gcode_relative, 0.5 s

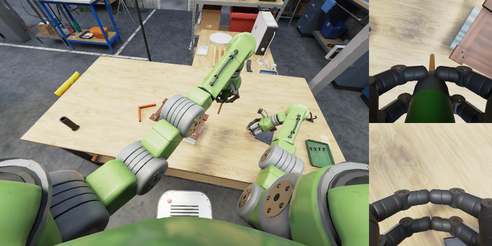R 511 -397 61, 18 45 -88, 74 -65 -18, 0, tips 18 -6 129, 18 6 129, -18 7 130, -18 -7 130. L 552 -191 275, 0 -3 -100, 0 100 -3, 7, tips 19 11 129, 18 -11 130, -18 -8 129, -18 10 129. Base. Camera 105 -3 751, 54 1 -84, 1 -100 0

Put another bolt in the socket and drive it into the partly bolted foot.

T1 G91 G1 X7.4 Y43.1 Z13.6 A-5.8 B-25.2 C37.0 S0.0
T2 G91 G1 X0.0 Y0.0 Z0.0 A0.0 B0.0 C0.0 S0.0
